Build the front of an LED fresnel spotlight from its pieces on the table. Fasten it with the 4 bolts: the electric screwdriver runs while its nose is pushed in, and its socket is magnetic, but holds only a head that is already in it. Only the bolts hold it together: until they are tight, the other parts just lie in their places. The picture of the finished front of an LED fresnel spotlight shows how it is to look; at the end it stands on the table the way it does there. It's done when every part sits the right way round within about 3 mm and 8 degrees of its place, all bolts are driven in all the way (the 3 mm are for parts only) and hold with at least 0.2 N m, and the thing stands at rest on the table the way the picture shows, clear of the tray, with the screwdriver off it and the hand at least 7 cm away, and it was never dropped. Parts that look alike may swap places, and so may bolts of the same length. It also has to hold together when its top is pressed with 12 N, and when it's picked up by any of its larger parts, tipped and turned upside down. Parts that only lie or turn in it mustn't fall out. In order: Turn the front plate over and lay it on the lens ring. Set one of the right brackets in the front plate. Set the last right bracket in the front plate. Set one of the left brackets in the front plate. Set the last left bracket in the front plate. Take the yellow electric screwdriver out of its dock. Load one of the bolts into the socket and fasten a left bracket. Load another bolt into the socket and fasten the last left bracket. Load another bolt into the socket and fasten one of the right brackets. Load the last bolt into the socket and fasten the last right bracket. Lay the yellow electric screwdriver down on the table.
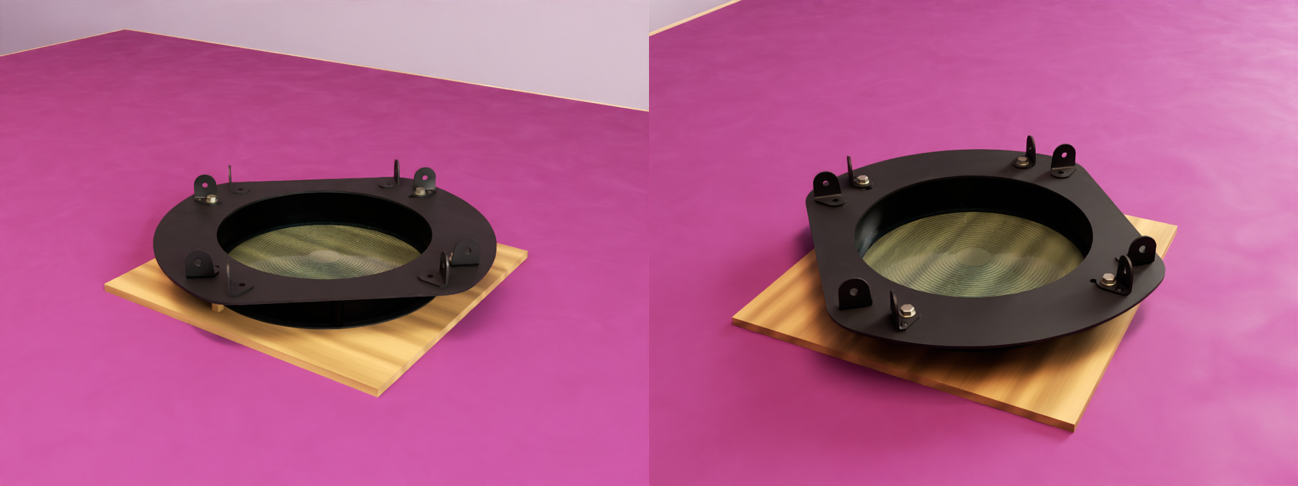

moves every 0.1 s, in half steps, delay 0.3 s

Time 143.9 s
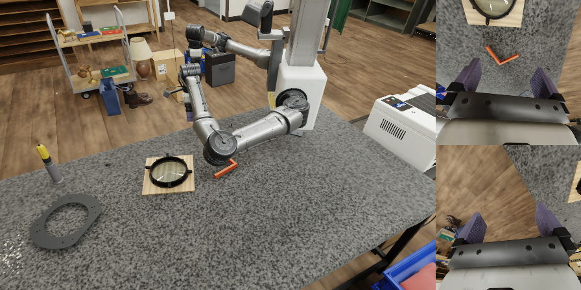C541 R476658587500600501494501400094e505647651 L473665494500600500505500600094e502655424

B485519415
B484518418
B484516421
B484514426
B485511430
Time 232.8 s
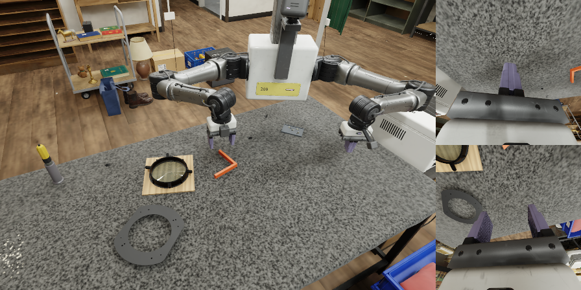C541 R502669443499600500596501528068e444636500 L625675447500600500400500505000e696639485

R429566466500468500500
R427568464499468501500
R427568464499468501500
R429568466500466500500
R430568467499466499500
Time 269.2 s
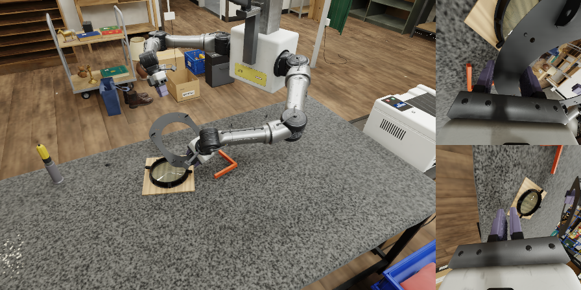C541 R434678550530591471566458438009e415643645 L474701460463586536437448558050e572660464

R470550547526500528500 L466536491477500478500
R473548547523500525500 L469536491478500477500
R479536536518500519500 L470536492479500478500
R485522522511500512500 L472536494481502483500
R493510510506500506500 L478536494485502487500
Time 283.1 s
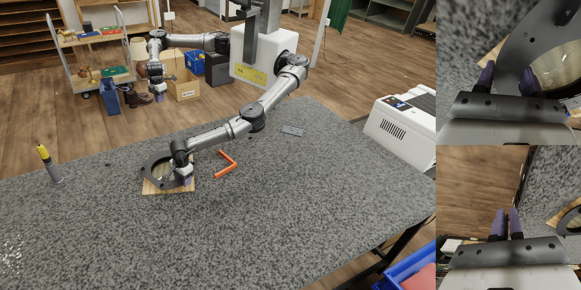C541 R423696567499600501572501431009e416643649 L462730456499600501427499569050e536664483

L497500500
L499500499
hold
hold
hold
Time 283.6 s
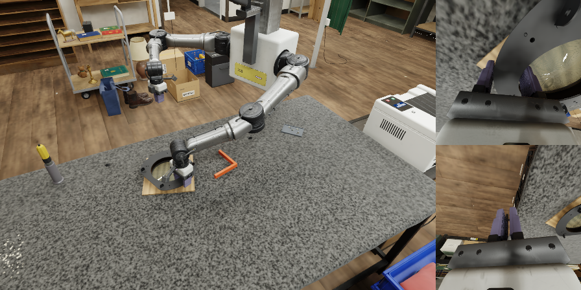C541 R423696567499600501572501431009e416643649 L461731456499600501427499569050e536664483

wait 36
L500500500501500501518
hold
hold
hold
L500500500
hold
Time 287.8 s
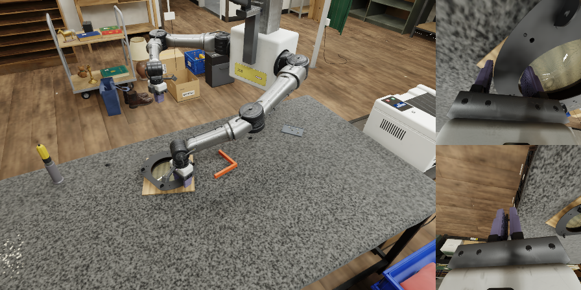C541 R423696567499600501572501431009e416643649 L461731456499600501427499569059e536665483

hold
L500494500
L500488500
L500476500
L500464500e507474487
L500454500
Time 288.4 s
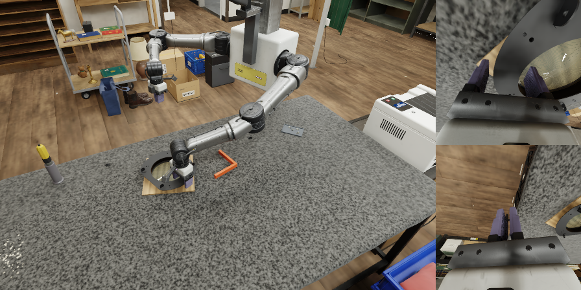C541 R423696567499600501572501431009e416643649 L461730456499600502427498569068e536664483

L500450500
L500448500
L499448501
L499458501
L500474500
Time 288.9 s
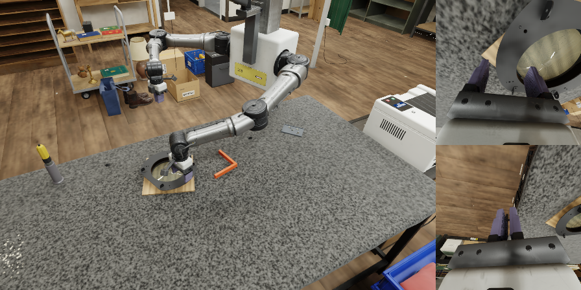C541 R423696567499600501572501431009e416643649 L461719456499600501427498569068e538659480

L503488500
hold
hold
hold
hold
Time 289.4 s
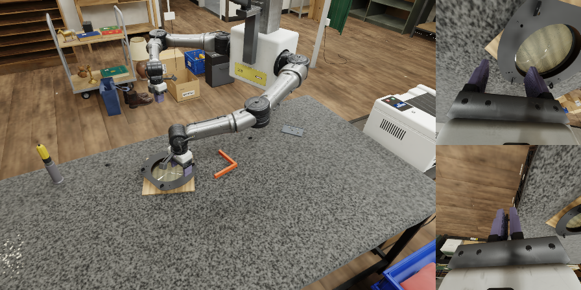C541 R423696567499600501572501431009e416643649 L461712456499600502427498569068e539654478

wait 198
B498496507
B496488519
B492479535
B488470549
B484463560
B480458569
B476456574
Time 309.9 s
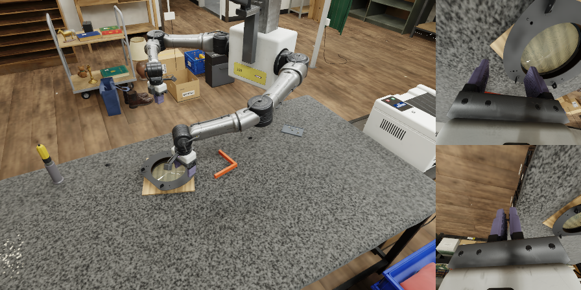C541 R423696564499600500576501435009e412643646 L467712455499600501424498565068e544654481

B473456577
B471458576
B471462571
B472468563
B476475553
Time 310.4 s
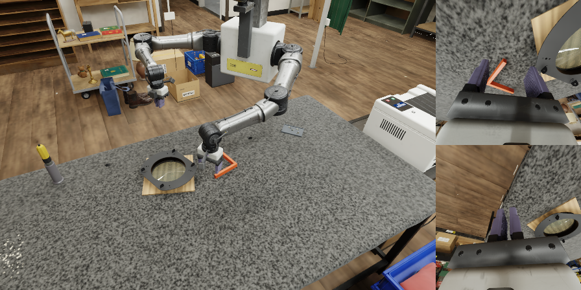C541 R426696555499600501589501455009e396643631 L496712459498600501410498544068e564654503

B482482540
B488489525
hold
hold
hold
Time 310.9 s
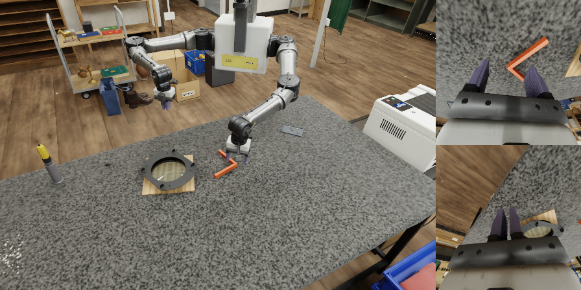C541 R435696550499600500597501475009e389643617 L523712471498600501403498525068e581654528

hold
hold
hold
hold
hold
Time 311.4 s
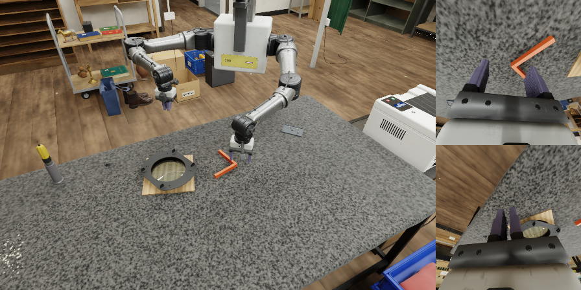C541 R436696549499600500597501477009e389643616 L525712472498600501403498523068e582654530

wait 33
L500500500500500500460
L504502507500504500460
L507502516500510500460
L512506530500518500500
L517508544500526500460
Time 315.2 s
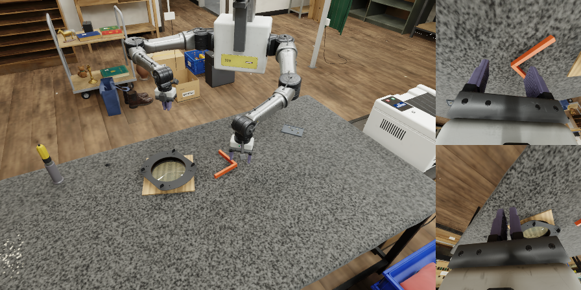C541 R436696549499600500597501477009e389643616 L525712472498600501403498523068e582654530

L521510557500532500460
L522510561500536500463
L524512563500536500500
L524512563501536499500e554496504
L524510563501536499500
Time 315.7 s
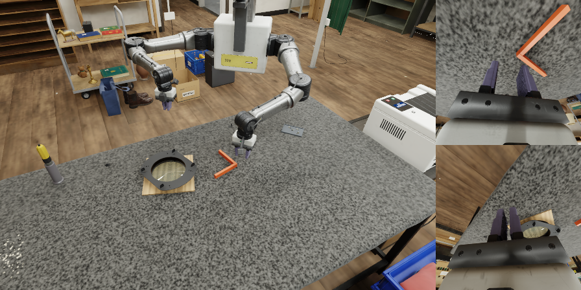C541 R436696549499600500597501477009e389643616 L529714482498600500410498543033e593655530

L522508561500536500500
L522508561500536500500
L522510561501536499500
L522510561501536499500
L522510561501536501500
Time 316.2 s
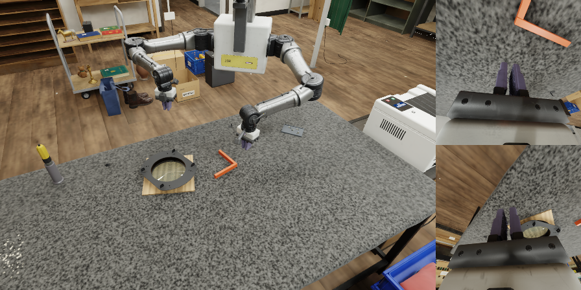C541 R436696549499600500597501477009e389643616 L535716499499600500428499570009e608655531

L521510560501536501500e534496509
L521512560500536500500
L521510560500536500500
L524512563501536499500
L524510563501536499500
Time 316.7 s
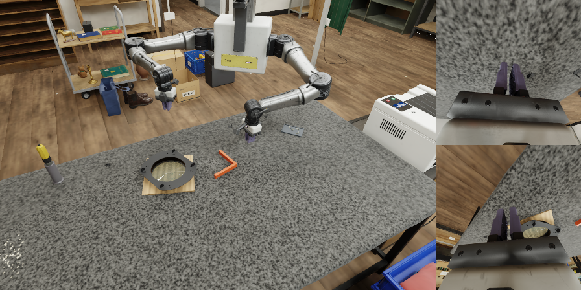C541 R436696549499600500597501477009e389643616 L541719514499600501454499589009e618655534

L524512560500534500500
L521512557500534500500
L518510554500532500500
L512506541500524500500
L509504527500516500500
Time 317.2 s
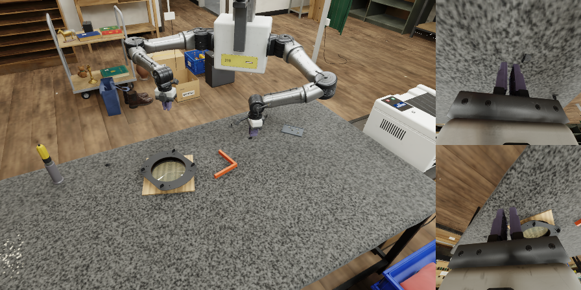C541 R436696549499600500597501477009e389643616 L546722530500600501484499599009e625656537

L505502514
hold
hold
hold
hold
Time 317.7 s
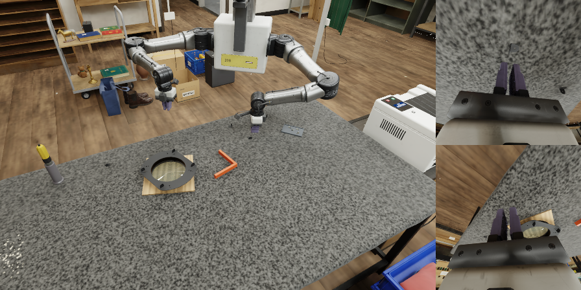C541 R436696549499600500597501477009e389643616 L549723538500600501501499600009e629657538

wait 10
L500502500
L500508500e496496498
L501516499
L501526499
L503540500
L503542503499500499500
L501538501
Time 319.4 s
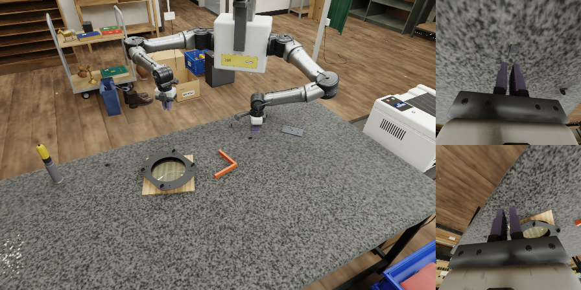C541 R436696549499600500597501477009e389643616 L549724538500600501500499600009e628656538

L499532501
L499526501
hold
L500504500
hold
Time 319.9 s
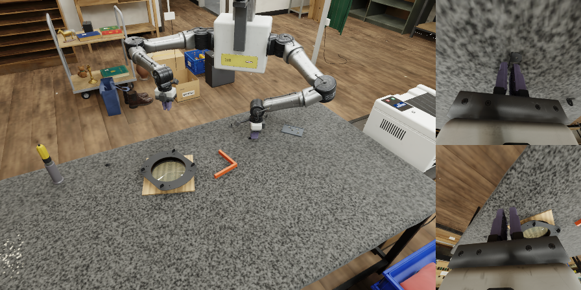C541 R436696549499600500597501477009e389643616 L549734538501600500500500600009e627662539

L501500499500500500497
hold
L500500500
hold
L500500500500500500497
L500500500
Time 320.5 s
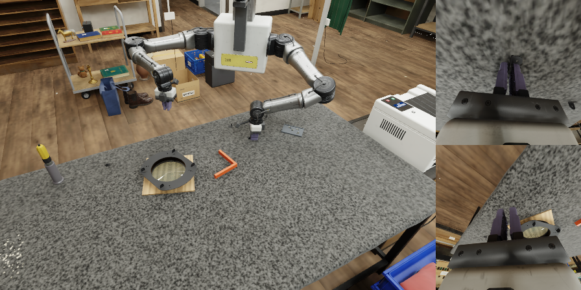C541 R436696549499600500597501477009e389643616 L549736538501600500500500600007e627663539

hold
L500500500500500500509
hold
hold
hold
hold
